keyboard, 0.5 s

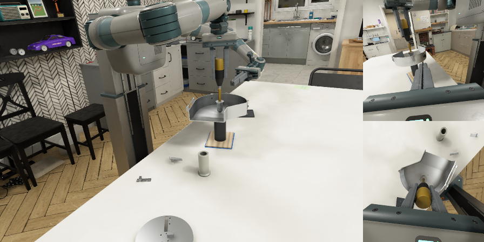R 136 260 990, 0 100 1, -100 0 10, 36. L 238 362 1214, -68 16 -72, -73 0 69, 2. Base. Camera 563, -3 42 91, 100 8 0

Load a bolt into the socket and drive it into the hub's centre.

R> d1 w2 x36 L> x2
